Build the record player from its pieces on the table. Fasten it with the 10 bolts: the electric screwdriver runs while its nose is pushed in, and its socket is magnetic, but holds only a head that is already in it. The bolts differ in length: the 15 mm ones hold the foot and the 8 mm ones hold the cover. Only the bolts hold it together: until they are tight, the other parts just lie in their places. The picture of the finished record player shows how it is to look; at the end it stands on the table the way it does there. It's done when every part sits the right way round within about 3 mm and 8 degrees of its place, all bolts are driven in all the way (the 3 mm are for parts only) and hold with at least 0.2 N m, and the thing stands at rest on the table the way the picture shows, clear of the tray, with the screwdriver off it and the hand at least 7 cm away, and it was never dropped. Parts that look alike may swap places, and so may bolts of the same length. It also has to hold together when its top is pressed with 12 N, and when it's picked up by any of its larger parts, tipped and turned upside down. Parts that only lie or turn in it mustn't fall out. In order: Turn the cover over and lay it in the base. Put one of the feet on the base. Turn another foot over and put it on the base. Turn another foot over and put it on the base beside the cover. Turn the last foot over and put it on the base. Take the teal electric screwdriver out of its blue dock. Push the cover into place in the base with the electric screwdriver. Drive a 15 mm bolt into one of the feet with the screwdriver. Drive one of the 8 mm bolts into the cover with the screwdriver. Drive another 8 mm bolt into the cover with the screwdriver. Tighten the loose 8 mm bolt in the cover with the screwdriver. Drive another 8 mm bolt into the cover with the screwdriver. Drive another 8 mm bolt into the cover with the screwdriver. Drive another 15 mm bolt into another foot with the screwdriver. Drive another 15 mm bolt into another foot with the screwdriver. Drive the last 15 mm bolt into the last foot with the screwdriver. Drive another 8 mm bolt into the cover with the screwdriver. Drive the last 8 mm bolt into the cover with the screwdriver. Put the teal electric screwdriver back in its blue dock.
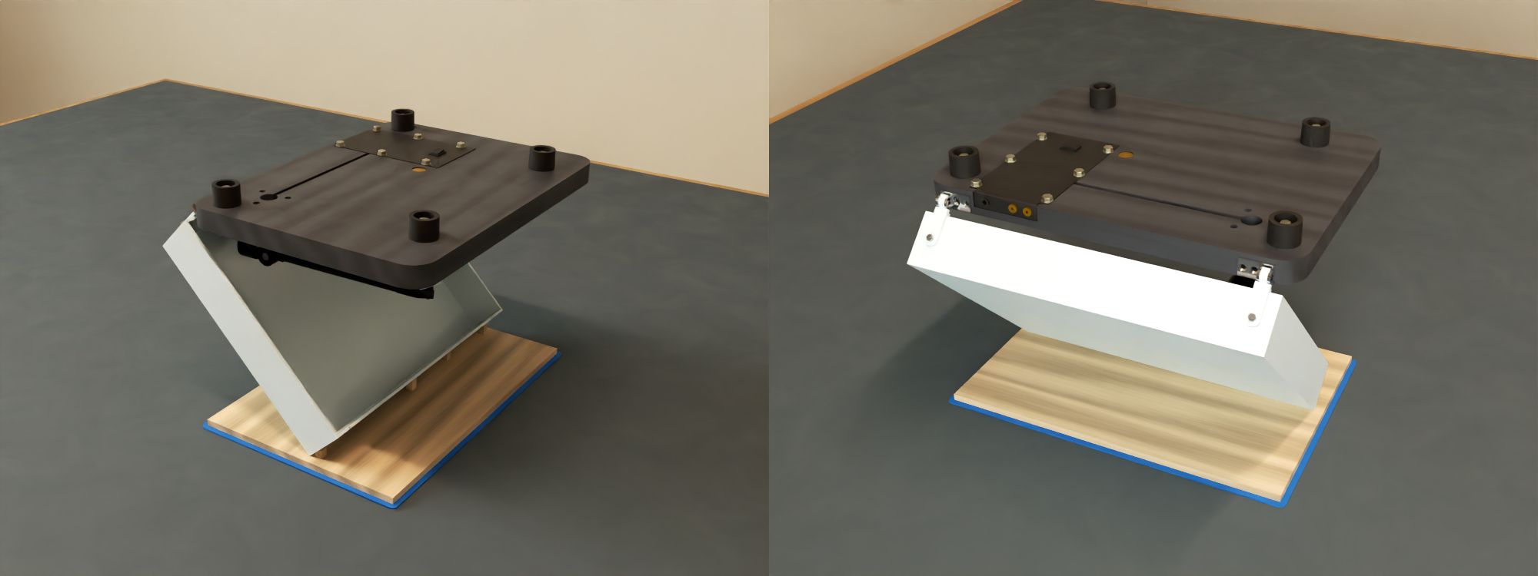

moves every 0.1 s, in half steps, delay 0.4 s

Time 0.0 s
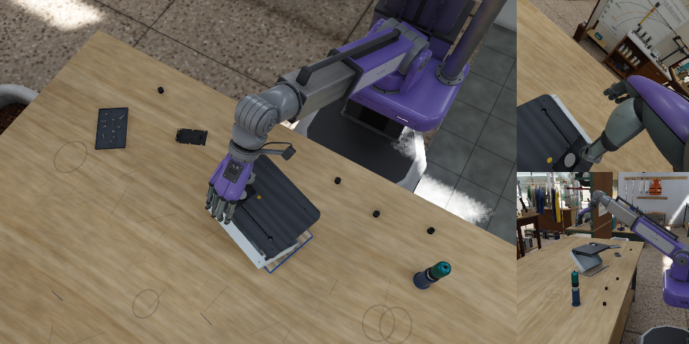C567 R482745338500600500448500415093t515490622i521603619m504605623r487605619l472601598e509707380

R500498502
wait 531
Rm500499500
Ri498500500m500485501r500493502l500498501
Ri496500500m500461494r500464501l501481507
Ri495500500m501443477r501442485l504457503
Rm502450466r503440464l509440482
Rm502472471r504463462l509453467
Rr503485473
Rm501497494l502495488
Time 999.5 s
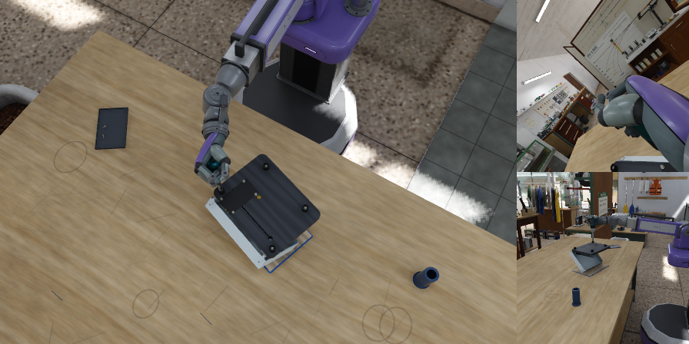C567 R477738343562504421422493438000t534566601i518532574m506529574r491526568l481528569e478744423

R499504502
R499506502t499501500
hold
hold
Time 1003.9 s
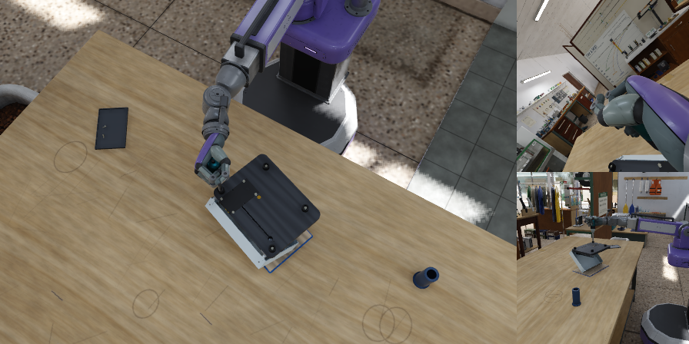C567 R477739344562505421422493438000t535565601i518532574m506529574r492526569l482528569e478744423

hold
hold
Rt499501500
R498504500
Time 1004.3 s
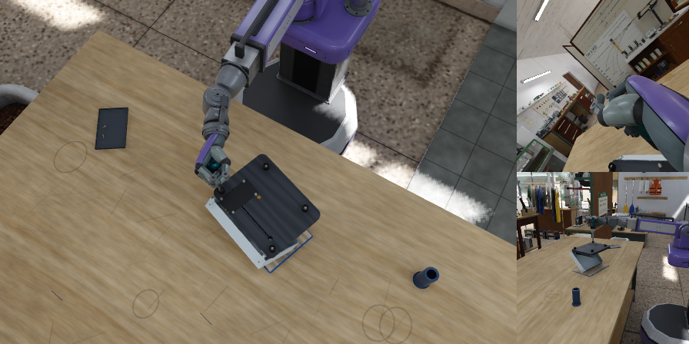C567 R477739343562505421422493438000t535565601i518532574m506529574r492526569l482528569e478745423

hold
hold
R499504502t499502499
R500506502
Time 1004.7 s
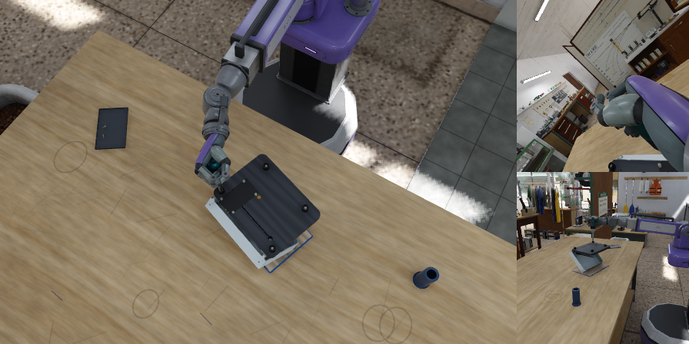C567 R477739344562505421422492438000t535565602i518532574m506529574r492526569l482528569e478745423

Rl500499483
R498504500
R498504500
hold
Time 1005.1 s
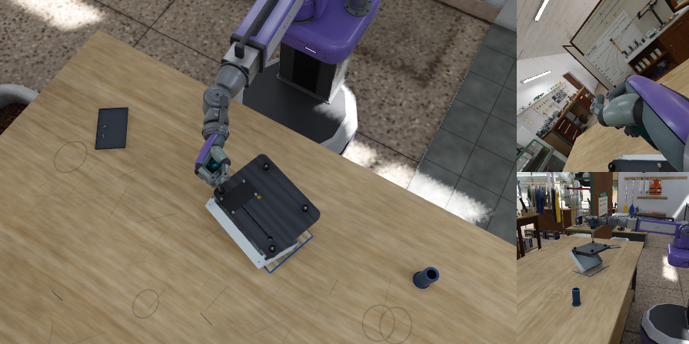C567 R477739344562505421422493438000t535565602i518532574m506529574r492526569l482528569e478745423

hold
Rl501500483
hold
hold
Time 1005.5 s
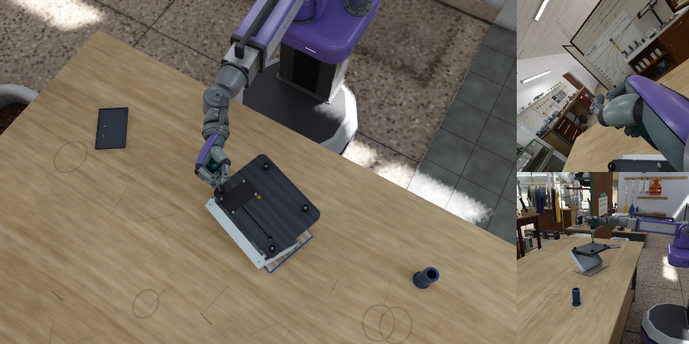C567 R477740343562505421422493438000t535565602i518532574m506529574r492526569l481528569e478745423

hold
hold
hold
R498504500t499502498
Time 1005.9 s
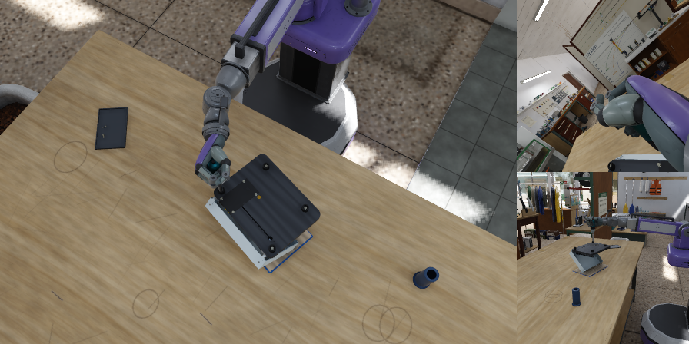C567 R477740343562505421422493438000t535565602i518532574m506529574r492526569l482528569e478745423

R498506500
hold
hold
hold
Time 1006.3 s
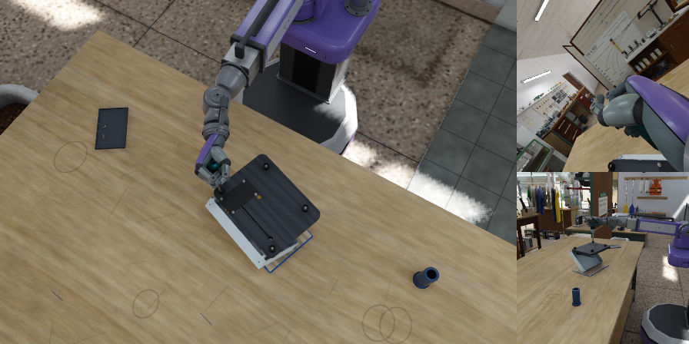C567 R477740343562505421422493438000t535565602i518532574m506529574r492526569l482528569e478745423

Rt499502500
hold
R499504502
Rl502500483
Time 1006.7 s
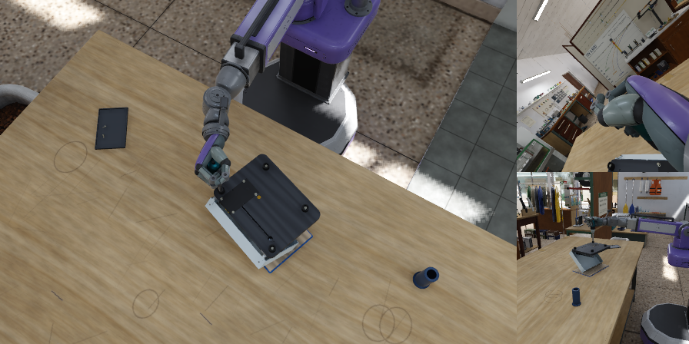C567 R477740343562505421422493438000t535566601i518532574m506529574r492526569l482528569e478745423

hold
Rt498502499
Rr499499499
Rl501499483
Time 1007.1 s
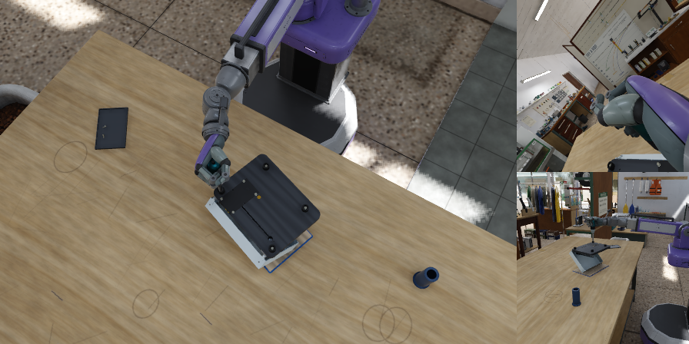C567 R477740344562505422422493438000t536565602i518532574m506529574r492526569l482528569e478745423

Rr499499498
hold
hold
Rt499502498
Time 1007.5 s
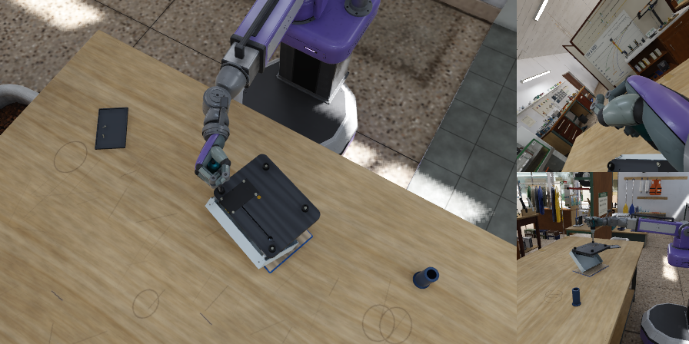C567 R477740344562505421422492438000t535565602i518532574m506529574r492526569l482528569e478745423

hold
hold
Rr499500498
hold
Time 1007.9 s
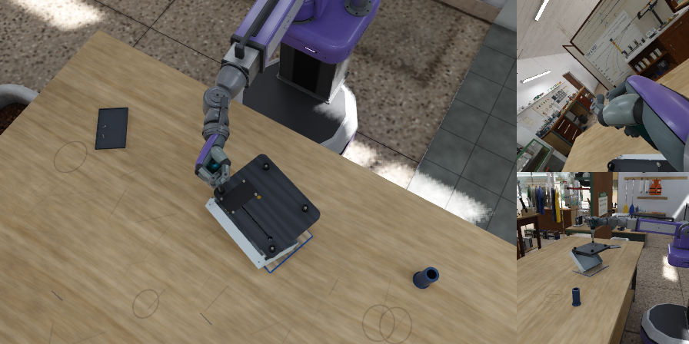C567 R477740344562505421422492438000t535565602i518532574m506529574r492526569l482528569e478745423

hold
hold
Rr499500497
Rt499501500
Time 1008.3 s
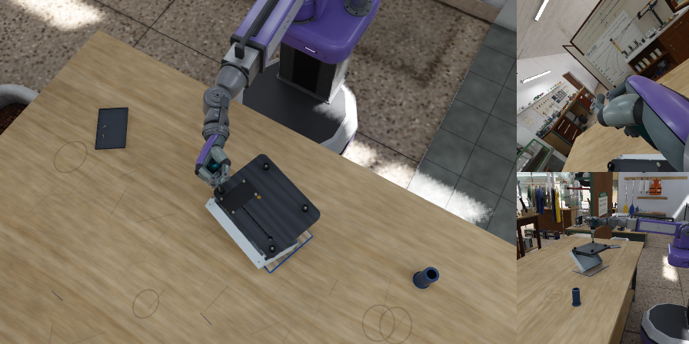C567 R477740344562505421422492438000t535566601i518532574m506529574r492526569l482528569e478745423

hold
hold
hold
hold
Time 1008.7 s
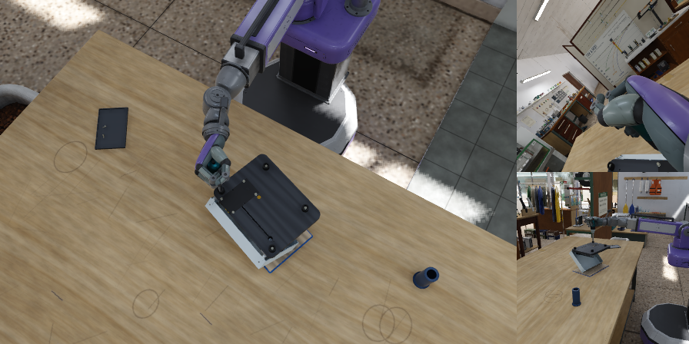C567 R477740344562505421422492438000t535566601i518532574m506529574r492526569l482528569e478745423

hold
hold
hold
hold
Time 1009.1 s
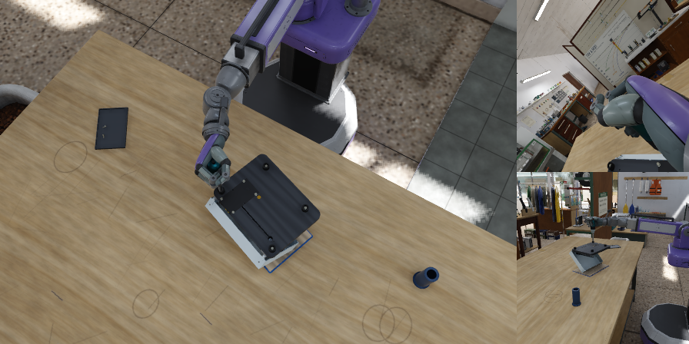C567 R477740344562505421422492438000t536565602i518532574m506529574r492526569l482528569e478745423

hold
Rt499502499
hold
hold
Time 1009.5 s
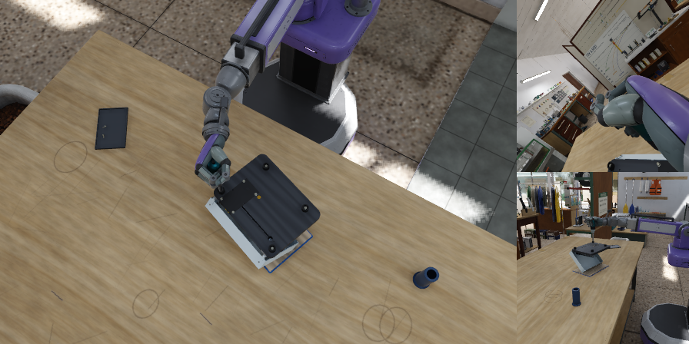C567 R477740344562505421422492438000t536565602i518532574m506529574r492526569l482528569e478745423

hold
hold
hold
Rr498499497
